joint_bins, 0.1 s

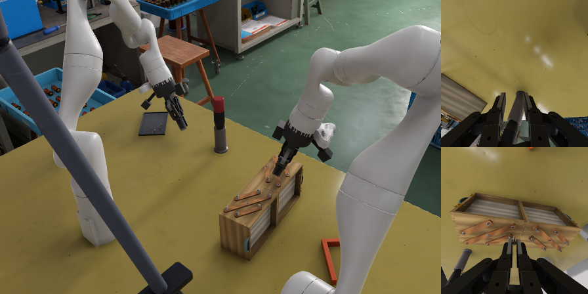R joints 1 38 -47 93 8 56 65, 414 -7 190, -17 29 -94, -94 -34 7, 6. L joints -34 40 -3 97 -27 62 94, 476 439 110, 2 -49 -87, 71 62 -34, 30. Camera -348 -544 945, 57 56 -60, 68 -73 -4

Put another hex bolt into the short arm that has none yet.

128 128 128 128 128 128 128 10 126 130 126 124 133 129 139 90
